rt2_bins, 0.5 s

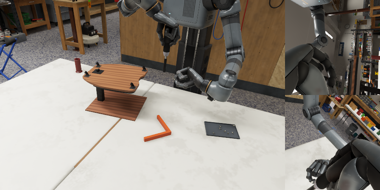R 480 160 1137, -6 1 -100, -60 80 4, 18, tips 8 28 122, 25 64 124, 6 61 124, -14 43 56. L 458 201 956, 56 -78 -29, 52 60 -61, 0, tips 17 -41 107, 24 -51 109, 6 -44 67, -13 -42 59. Base. Camera 1198 638 1406, -64 -55 -54, -66 75 2

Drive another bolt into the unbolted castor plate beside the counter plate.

0 128 128 128 128 128 128 248 128 128 128 128 128 128 128 128 128 128 128 128 135 107 143 104 93 107 255 128 128 128 128 128 128 128 128 128 128 128 128 128 128 128
